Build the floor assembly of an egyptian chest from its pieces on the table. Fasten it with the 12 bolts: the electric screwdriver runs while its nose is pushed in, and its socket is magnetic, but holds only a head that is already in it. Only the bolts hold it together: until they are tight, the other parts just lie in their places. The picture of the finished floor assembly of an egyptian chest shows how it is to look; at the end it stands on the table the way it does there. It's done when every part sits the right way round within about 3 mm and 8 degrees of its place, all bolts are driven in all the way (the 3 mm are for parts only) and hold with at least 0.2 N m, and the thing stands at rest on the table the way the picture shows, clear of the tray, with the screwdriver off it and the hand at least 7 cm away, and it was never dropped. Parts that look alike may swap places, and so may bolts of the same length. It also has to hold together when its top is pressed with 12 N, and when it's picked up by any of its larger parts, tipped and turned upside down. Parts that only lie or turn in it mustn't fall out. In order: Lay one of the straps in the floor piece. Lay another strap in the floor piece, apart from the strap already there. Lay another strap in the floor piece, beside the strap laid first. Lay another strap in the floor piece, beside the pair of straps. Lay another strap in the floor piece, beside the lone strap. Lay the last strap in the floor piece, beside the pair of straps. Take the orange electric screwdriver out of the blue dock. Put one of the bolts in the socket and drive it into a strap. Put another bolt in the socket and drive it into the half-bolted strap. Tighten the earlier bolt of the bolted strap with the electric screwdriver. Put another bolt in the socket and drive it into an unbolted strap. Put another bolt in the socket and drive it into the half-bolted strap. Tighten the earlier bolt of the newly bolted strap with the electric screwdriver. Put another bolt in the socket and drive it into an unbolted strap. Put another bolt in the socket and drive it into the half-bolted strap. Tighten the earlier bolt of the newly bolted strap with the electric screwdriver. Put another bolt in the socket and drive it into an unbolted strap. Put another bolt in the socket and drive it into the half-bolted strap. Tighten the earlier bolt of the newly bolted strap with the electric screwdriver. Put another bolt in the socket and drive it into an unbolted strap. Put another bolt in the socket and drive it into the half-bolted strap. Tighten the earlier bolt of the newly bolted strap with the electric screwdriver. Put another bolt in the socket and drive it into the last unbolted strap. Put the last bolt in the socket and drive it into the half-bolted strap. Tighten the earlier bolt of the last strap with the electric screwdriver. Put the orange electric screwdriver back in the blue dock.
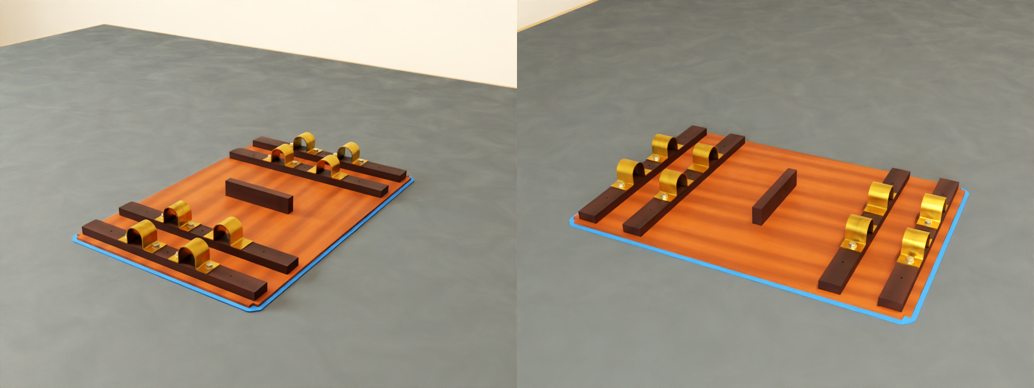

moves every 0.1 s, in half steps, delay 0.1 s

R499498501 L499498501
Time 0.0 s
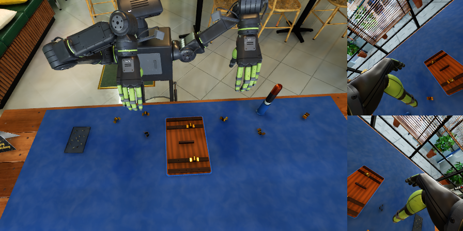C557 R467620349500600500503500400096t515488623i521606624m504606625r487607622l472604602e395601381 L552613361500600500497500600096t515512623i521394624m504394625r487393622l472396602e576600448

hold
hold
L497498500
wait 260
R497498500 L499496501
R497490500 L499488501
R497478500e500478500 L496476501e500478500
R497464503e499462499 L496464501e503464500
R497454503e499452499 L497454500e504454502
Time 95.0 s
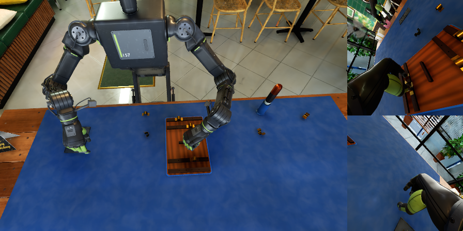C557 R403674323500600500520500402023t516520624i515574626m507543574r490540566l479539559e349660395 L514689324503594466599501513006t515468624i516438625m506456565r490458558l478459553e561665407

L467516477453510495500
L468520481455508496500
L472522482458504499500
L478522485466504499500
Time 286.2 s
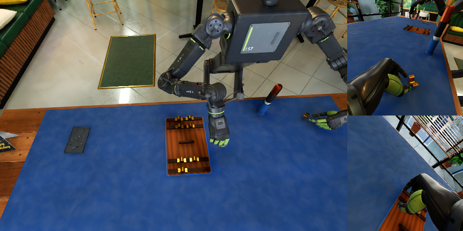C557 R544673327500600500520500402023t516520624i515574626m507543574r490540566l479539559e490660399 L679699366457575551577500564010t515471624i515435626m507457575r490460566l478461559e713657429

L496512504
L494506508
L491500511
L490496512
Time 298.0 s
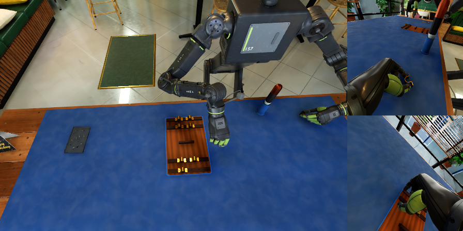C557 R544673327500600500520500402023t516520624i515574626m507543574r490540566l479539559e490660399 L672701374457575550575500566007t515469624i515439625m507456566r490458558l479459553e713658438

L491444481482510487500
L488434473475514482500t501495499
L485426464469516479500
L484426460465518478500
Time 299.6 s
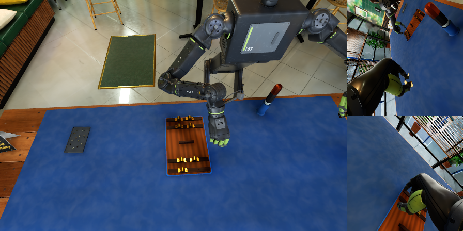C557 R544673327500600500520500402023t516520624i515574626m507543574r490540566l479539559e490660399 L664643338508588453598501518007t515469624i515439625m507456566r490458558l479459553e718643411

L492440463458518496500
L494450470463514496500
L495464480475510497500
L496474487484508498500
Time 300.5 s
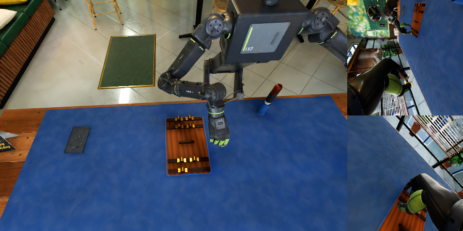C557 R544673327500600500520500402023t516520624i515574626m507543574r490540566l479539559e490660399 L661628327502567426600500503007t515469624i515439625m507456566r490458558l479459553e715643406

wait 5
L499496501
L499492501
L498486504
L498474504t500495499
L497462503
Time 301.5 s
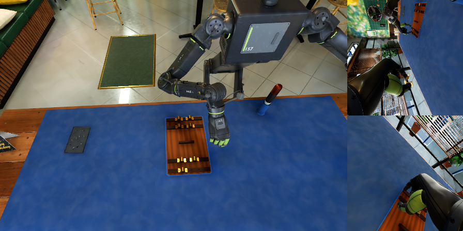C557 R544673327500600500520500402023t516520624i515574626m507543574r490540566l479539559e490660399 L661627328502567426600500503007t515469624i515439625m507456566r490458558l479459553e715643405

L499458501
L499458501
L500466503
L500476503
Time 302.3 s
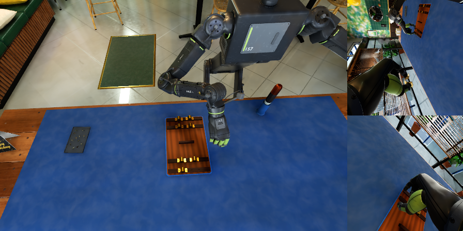C557 R544673327500600500520500402023t516520624i515574626m507543574r490540566l479539559e490660399 L661615328502567426600500503007t515469624i515439625m507456566r490458558l479459553e715636399

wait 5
Lt500494499
B500499500
B499495500
B498489500
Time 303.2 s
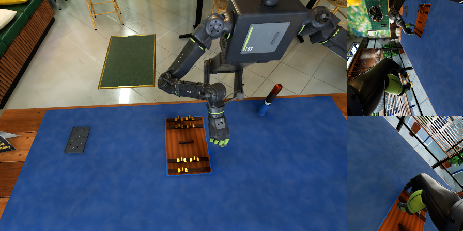C557 R544673327500600500520500402023t516520624i515574626m507543574r490540566l479539559e489660399 L661615328502567426600500503006t515469624i515439625m507456566r490458558l479459553e714636399

B498482500
B497475500
B495469500
B494463500
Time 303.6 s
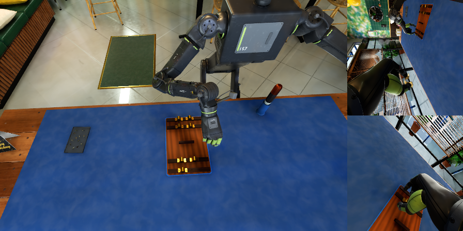C557 R535673328500600500520500402023t516520624i515574626m507543574r490540566l479539559e483660400 L652615328502567426600500503006t515469624i515439625m507456566r490458558l479459553e707636399

B494458499
B493452499
B493448500
B492443500
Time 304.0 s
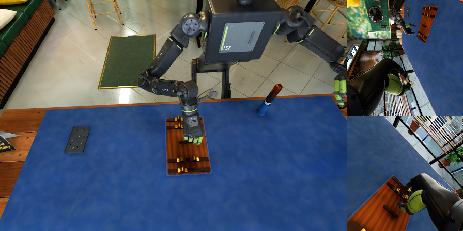C557 R513673331500600500520500402023t516520624i515574626m507543574r490540566l479539559e459660403 L630615331502567426600500503006t515469624i515439625m507456566r490458558l479459553e684636402

B491439499
B491436499
B491435500
B490433500
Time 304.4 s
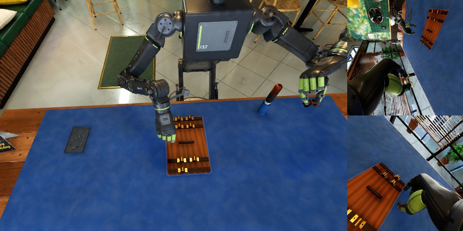C557 R489673334500600500520500402023t516520624i515574626m507543574r490540566l479539559e438660405 L606615334502567426600500502006t515469624i515439625m507456566r490458558l479459553e663636404

B490431499
Li501505499 B490430499
B490430500
B490430500
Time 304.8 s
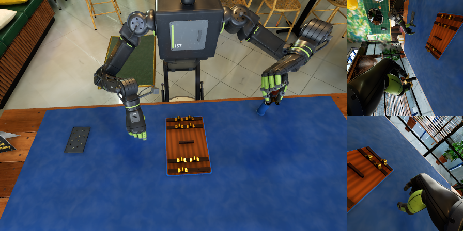C557 R458673337500600500520500402023t516520624i515574626m507543574r490540566l479539559e409660408 L575615337501567426600500502006t515469624i516438625m507456566r490458558l479459553e633636408

B490432499
B491434499
B491437500
Lt501495498 B491440500
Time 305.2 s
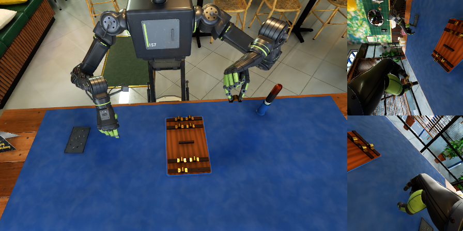C557 R429673341500600500520500402023t516520624i515574626m507543574r490540566l479539559e379660412 L545615340501567426600500502006t515468624i516438625m507456566r490458558l479459553e603636411

B492443499
B493447499
Lt501495499 B493453500
B494458500
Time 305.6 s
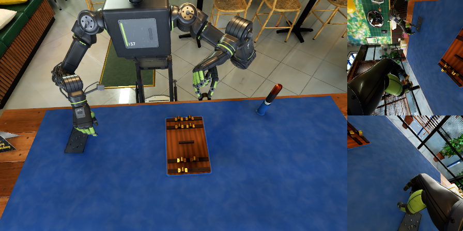C557 R401674344500600500520500402023t516520624i515574626m507543574r490540566l479539559e349660416 L518615343502567426600500502006t515468624i516438625m507456566r490458558l479459553e573636414

B495463500
B496469500
B496475500
B497482500
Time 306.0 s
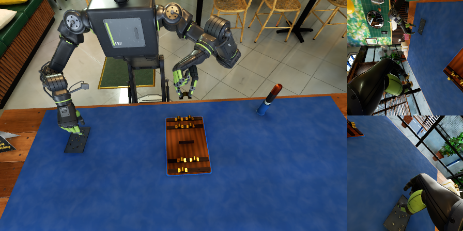C557 R389674345500600500520500402023t516520624i515574626m507543574r490540566l479539559e337660417 L506615345501567426600500502006t515469624i516438625m507456566r490458558l479459553e562636415

B498489500
hold
hold
hold
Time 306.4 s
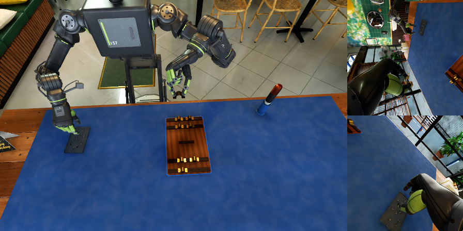C557 R385674346500600500520500402023t516520624i515574626m507543574r490540566l479539559e332660418 L502615345501567426600500502006t515469624i516438625m507456566r490458558l479459553e556636416

hold
hold
hold
hold
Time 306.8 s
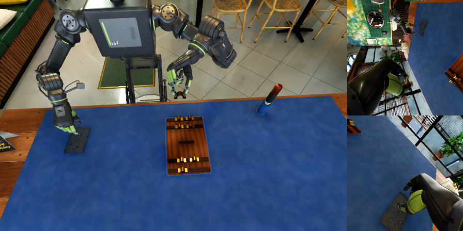C557 R385673346500600500520500402023t516520624i515574626m507543574r490540566l479539559e332660418 L502615345501567426600500502006t515469624i516438625m507456566r490458558l479459553e556636416

hold
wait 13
Lt500495499
hold
hold
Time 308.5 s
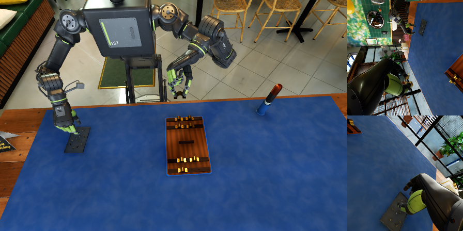C557 R385673346500600500520500402023t516520624i515574626m507543574r490540566l479539559e332660418 L502615345501567426600500502006t515469624i516438625m507456566r490458558l479459553e556636416

hold
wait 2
L500492503
L499488501
L502492496
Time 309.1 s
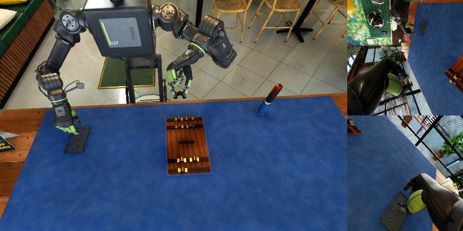C557 R385673346500600500520500402023t516520624i515574626m507543574r490540566l479539559e332660418 L502615345501567426600500502006t515469624i516438625m507456566r490458558l479459553e556636416

L504504490
L508526479
L511548471
L512570464
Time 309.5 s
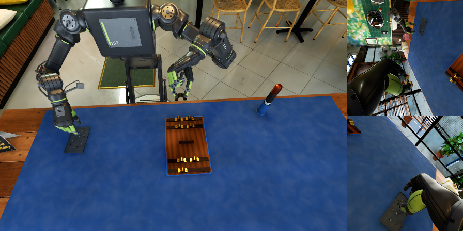C557 R385673346500600500520500402023t516520624i515574626m507543574r490540566l479539559e332660418 L503617342501567426600500502006t515469624i516438625m507456566r490458558l479459553e556637416

L517586459t501495499
L517592459
L518590458
L518590458
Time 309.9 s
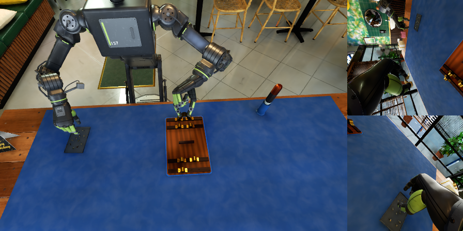C557 R385673346500600500520500402023t516520624i515574626m507543574r490540566l479539559e332660418 L507634334501567426600500502006t515469624i516438625m507456566r490458558l479459553e554645420

L517590459
L518592461
L517590459500498500500
L518590458
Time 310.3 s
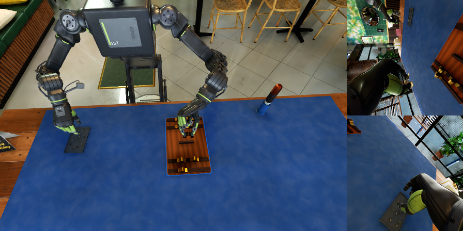C557 R385673346500600500520500402023t516520624i515574626m507543574r490540566l479539559e332660418 L511657323501567426600501502006t515469624i516438625m507456566r490458558l479459553e549654422

L515590458500500500500
L515588458
L515586458
L515586461
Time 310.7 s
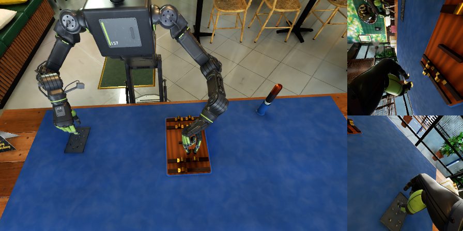C557 R385673346500600500520500402023t516520624i515574626m507543574r490540566l479539559e332660418 L515675314501567426600501502006t515469624i516438625m507456566r490458558l479459553e544658419

L514582465
L510566476
L506548483
L504528493
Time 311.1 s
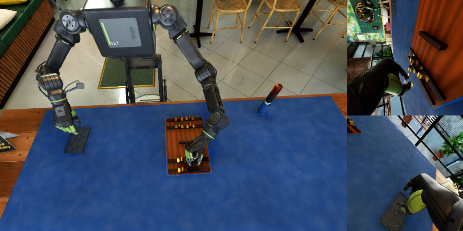C557 R385674346500600500520500402023t516520624i515574626m507543574r490540566l479539559e332660418 L518693306501567426600501502006t515469624i516438625m507456566r490458558l479459553e537661414

L501512499
L501504501
hold
L499498501
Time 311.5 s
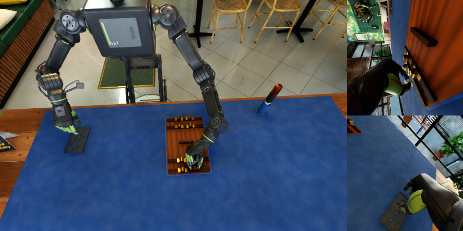C557 R385673346500600500520500402023t516520624i515574626m507543574r490540566l479539559e332660418 L518698305501567426600501502006t515469624i516438625m507456566r490458558l479459553e535661412

hold
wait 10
Lt500495499
hold
hold
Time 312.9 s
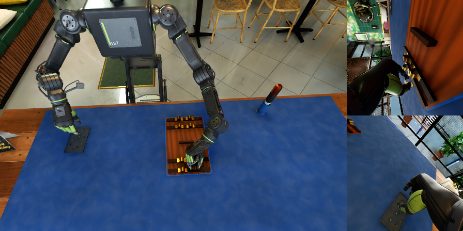C557 R385673346500600500520500402023t516520624i515574626m507543574r490540566l479539559e332660418 L518698305501567426600501503006t515469624i516438625m507456566r490458558l479459553e535661412

Lt500494498i500506498
hold
hold
Li501506499
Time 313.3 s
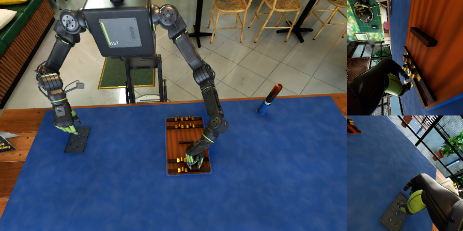C557 R385673346500600500520500402023t516520624i515574626m507543574r490540566l479539559e332660418 L518698305501567426600501503006t515469624i515439625m507456566r490458558l479459553e535661412

hold
hold
hold
hold
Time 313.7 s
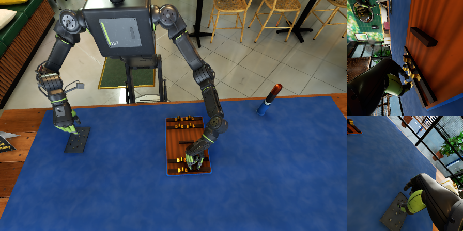C557 R385673346500600500520500402023t516520624i515574626m507543574r490540566l479539559e332660418 L518698305501567426600501503006t515468624i516438626m507456566r490458558l479459553e535661412

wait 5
L501500501
L504502502
L506502500
L504502499499500501500
L503502500
